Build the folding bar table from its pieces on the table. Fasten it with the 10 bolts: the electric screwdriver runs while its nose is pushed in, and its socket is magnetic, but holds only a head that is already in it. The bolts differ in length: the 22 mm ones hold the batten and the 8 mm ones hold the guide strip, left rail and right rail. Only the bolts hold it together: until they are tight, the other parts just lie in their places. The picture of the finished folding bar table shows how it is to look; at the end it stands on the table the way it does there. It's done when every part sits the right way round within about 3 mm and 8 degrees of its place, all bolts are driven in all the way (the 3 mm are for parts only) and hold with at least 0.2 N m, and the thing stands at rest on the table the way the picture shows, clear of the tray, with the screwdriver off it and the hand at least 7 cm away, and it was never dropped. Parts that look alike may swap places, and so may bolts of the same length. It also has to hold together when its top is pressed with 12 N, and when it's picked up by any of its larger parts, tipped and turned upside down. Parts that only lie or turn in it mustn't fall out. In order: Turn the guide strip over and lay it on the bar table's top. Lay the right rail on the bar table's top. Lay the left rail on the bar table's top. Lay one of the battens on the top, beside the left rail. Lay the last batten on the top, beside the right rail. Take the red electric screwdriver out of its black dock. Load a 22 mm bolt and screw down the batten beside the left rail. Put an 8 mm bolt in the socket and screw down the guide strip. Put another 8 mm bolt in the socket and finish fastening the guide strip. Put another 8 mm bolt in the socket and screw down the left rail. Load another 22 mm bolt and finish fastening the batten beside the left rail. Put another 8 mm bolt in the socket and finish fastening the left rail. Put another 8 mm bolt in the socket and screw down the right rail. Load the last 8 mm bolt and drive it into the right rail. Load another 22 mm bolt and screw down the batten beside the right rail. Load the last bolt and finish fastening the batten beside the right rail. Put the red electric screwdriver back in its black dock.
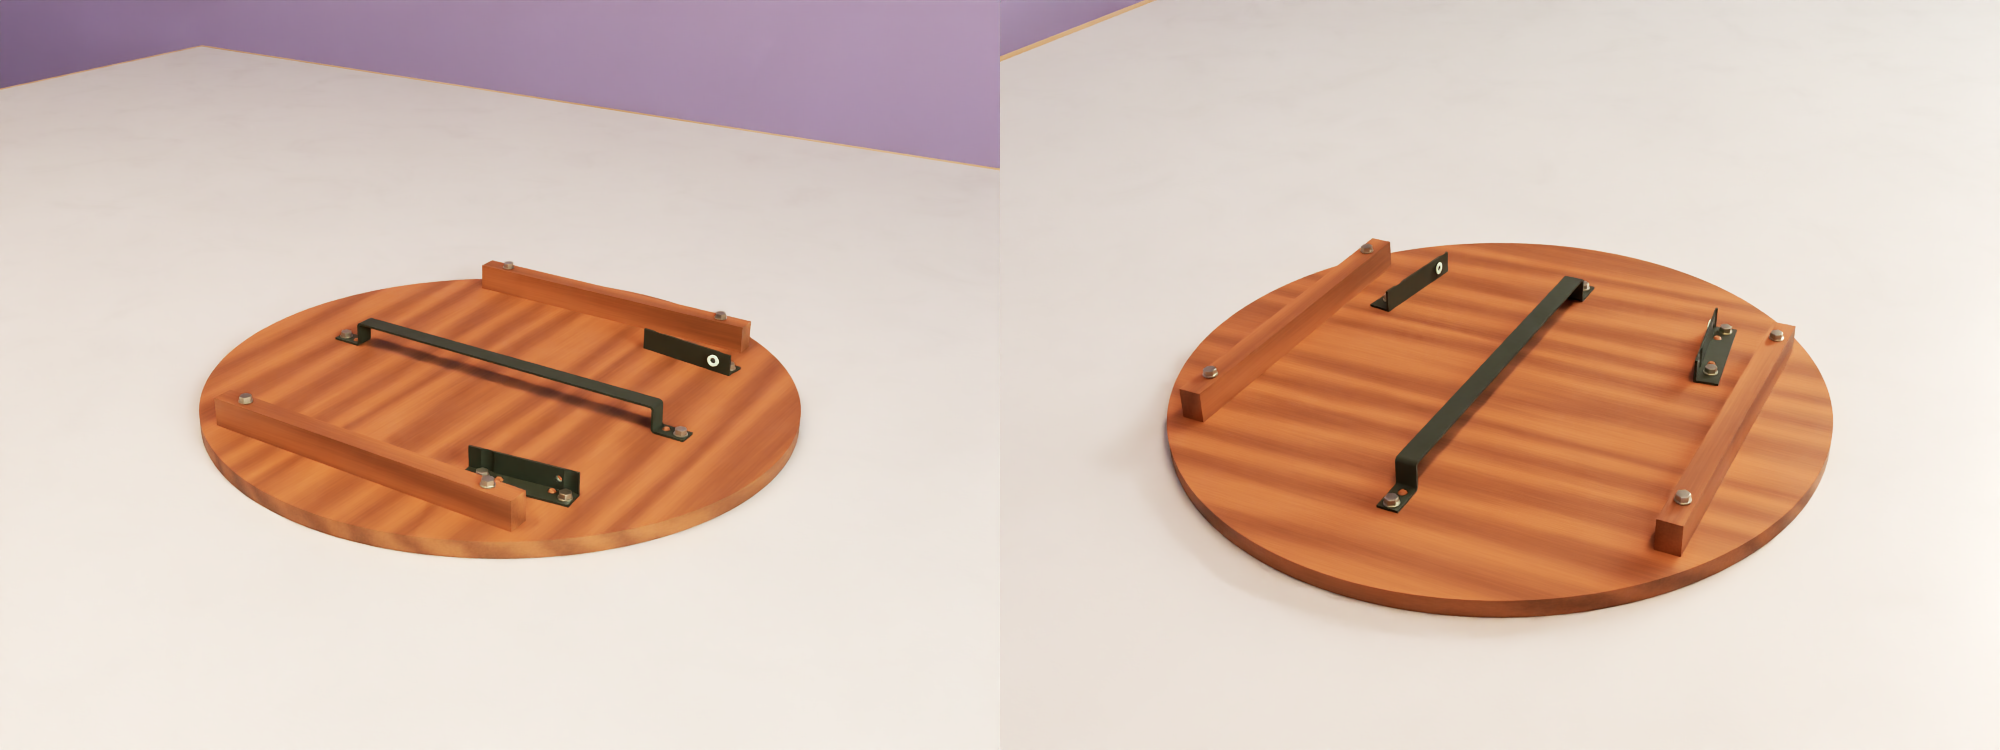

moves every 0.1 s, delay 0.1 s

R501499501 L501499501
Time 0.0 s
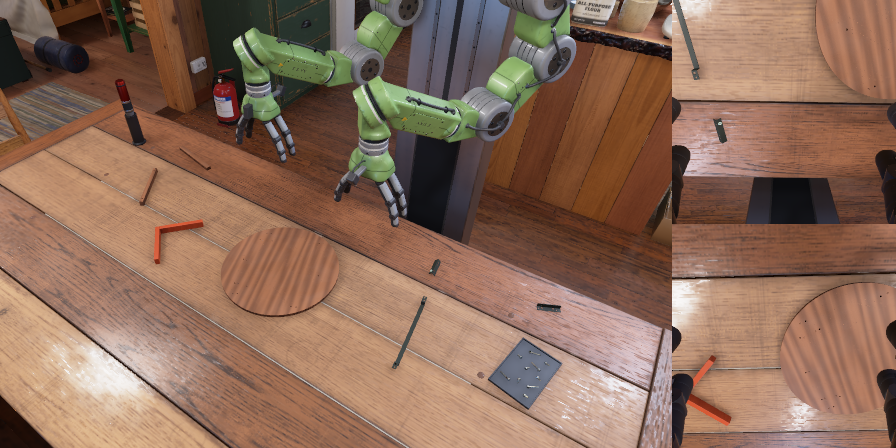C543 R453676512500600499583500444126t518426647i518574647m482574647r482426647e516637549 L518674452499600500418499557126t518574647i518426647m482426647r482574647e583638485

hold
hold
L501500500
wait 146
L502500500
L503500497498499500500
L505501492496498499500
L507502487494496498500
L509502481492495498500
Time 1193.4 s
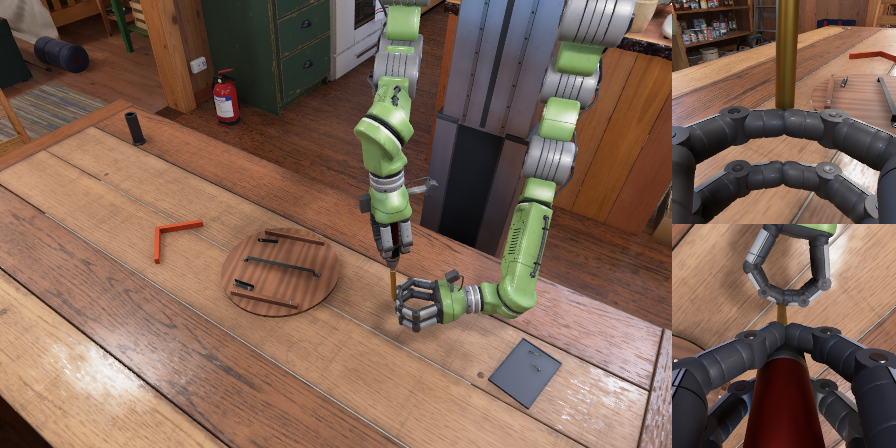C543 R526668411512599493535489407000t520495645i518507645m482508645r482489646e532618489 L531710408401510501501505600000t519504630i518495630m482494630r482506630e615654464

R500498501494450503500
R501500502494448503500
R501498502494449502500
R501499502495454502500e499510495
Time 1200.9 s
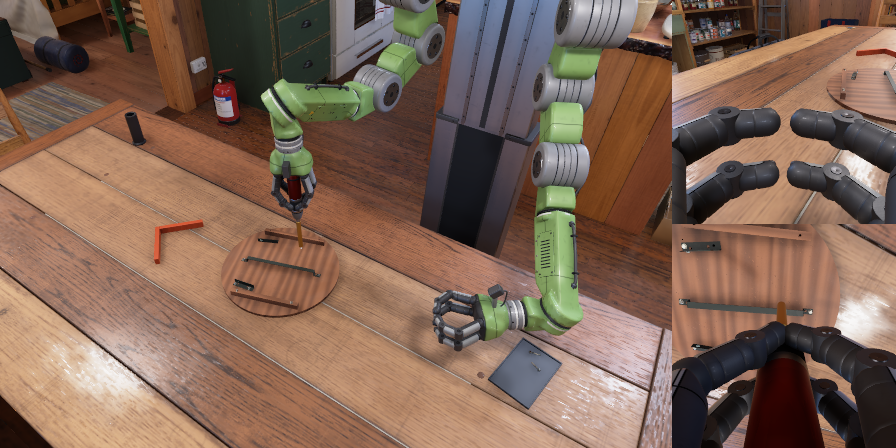C543 R473685467504600496599495488000t520495645i518507645m482508645r482489646e525641521 L550707395401510501501505600005t519511630i518490631m482490630r482510631e619652456

R470512535500489503500 L512496493
R474512530500490503500 L512495493
R480511524500492502500 L512496493
R486508517500494501500 L510496494
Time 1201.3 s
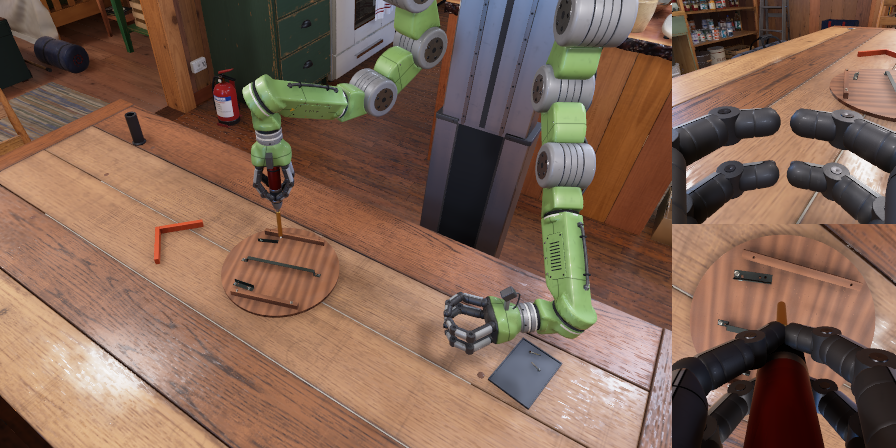C543 R459690482501600496600499506000t520495645i518507645m482508645r482489646e522646525 L556705392401510501501505600005t519511630i518490631m482490630r482510631e621651453

R491506510500497501500 L507497496
R497505505 L505497497
R500503502
R501500501500500501500
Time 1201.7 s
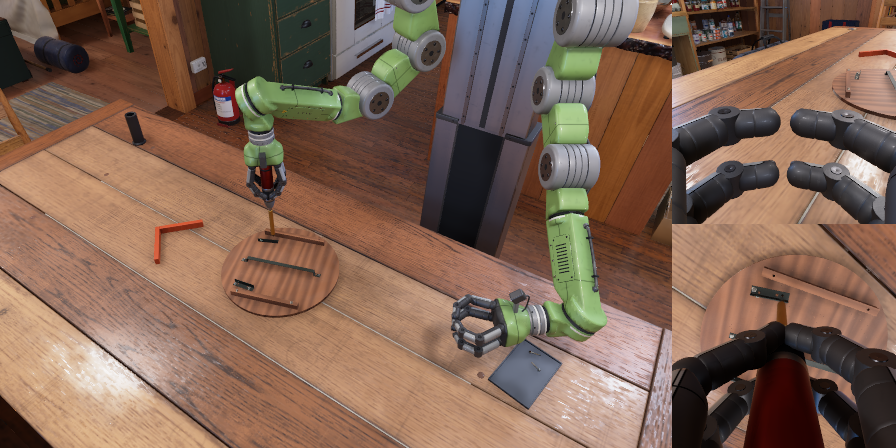C543 R456693486501600496600499510000t520495645i518507645m482508645r482489646e522647525 L558704390401510501501505600005t519511630i518490631m482490630r482510631e621650451

hold
hold
hold
hold
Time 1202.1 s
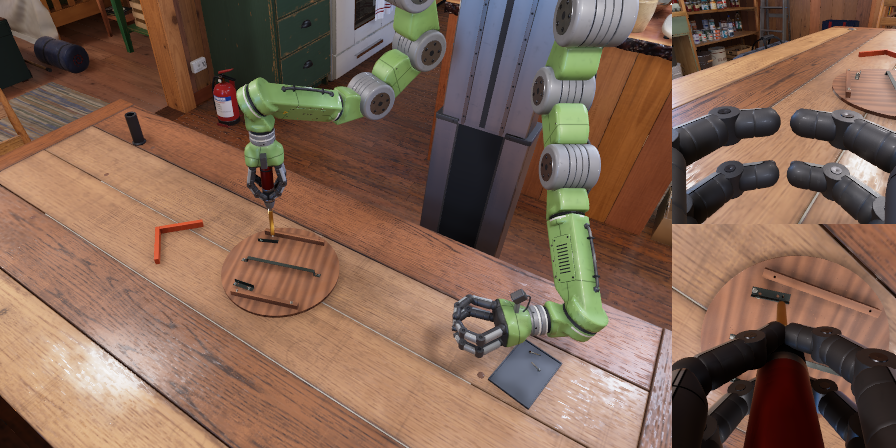C543 R456694486500600496600500510000t520495645i518507645m482508645r482489646e522648525 L558704390401510501501505600005t519511630i518490631m482490630r482510631e621650451

hold
hold
hold
hold
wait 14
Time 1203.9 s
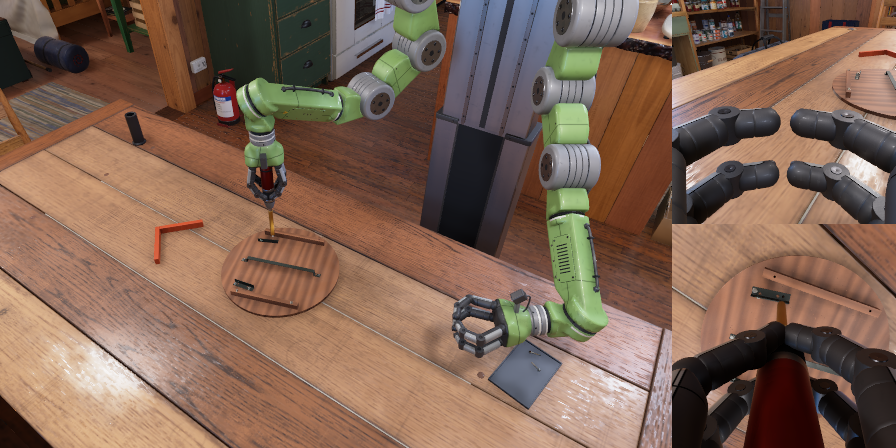C543 R456694486500600496600500510000t520495645i518507645m482508645r482489646e522648525 L558704390401510501501505600005t519511630i518490631m482490630r482510631e621650451

hold
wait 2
R501500502
R501502503
R501505503
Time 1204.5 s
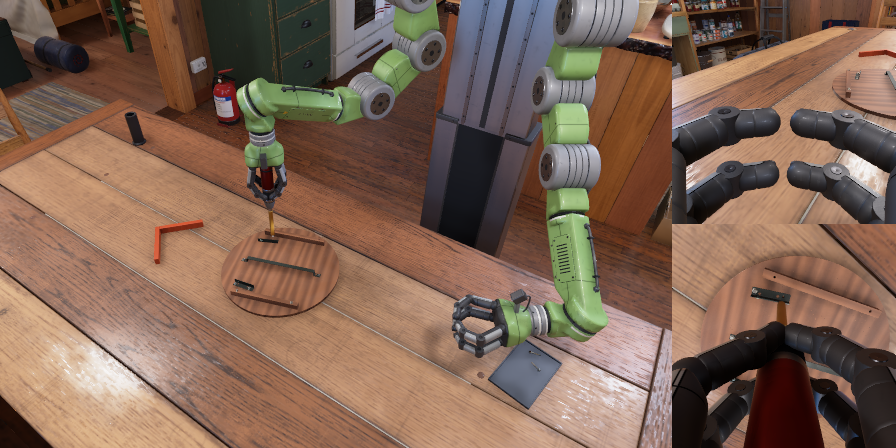C543 R456694486500600496600500510000t520495645i518507645m482508645r482489646e522648525 L558704390401510501501505600005t519511630i518490631m482490630r482510631e621650451

R501507504
R501508503
R501506502500500500500
R501503501
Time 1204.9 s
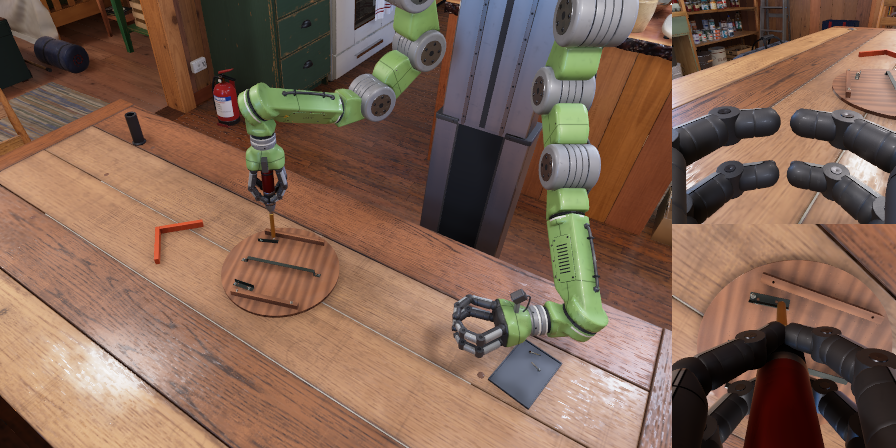C543 R456698487501600496600500510000t520495645i518507645m482508645r482489646e523649526 L558704390401510501501505600005t519511630i518490631m482490630r482510631e621650451

R501501501
hold
hold
hold
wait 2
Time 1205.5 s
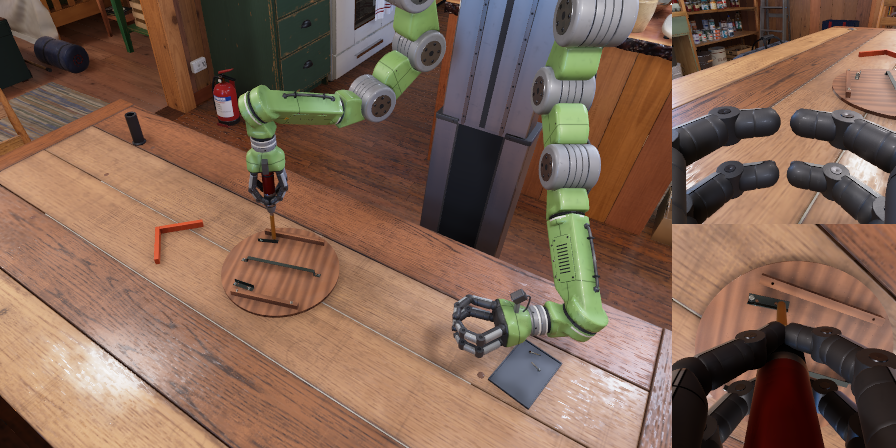C543 R456699487501600496600500510000t520495645i518507645m482508645r482489646e523650526 L558704390401510501501505600005t519511630i518490631m482490630r482510631e621650451

hold
hold
hold
hold
hold
hold
hold
hold
hold
hold
hold
hold
hold
hold
hold
hold
hold
hold
hold
hold
hold
hold
R501499500
R502499500
hold
R501499501
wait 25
R501499501
R501502501
